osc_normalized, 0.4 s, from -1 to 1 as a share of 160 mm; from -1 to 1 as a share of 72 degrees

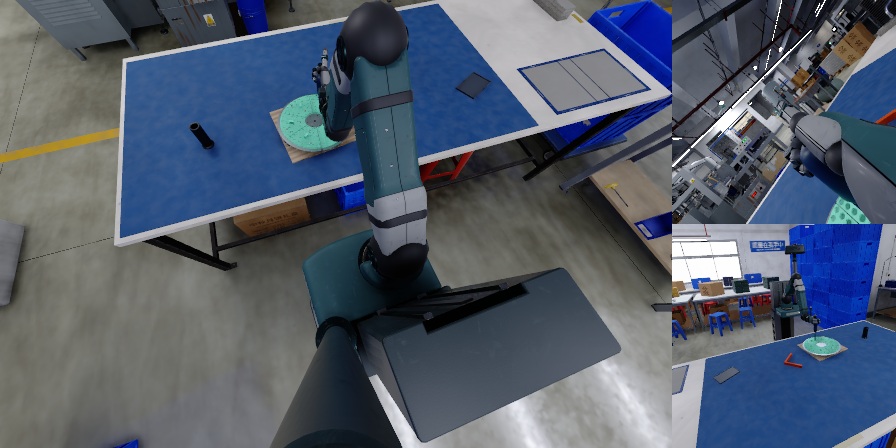R 711 8 237, 82 57 7, 57 -82 2, 0, tips 65 95 80, 22 43 76, 4 43 77. Base. Camera -6 155 733, 34 -12 -93, -33 -95 0

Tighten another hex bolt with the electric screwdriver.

[-0.179, -0.210, 0.016, 0.000, 0.002, -0.048, 1.00, 0.000, 0.000, 0.000, 0.000, 0.000, 0.000, 0.000, 0.000, 0.000, 0.000, 0.000, 0.000]
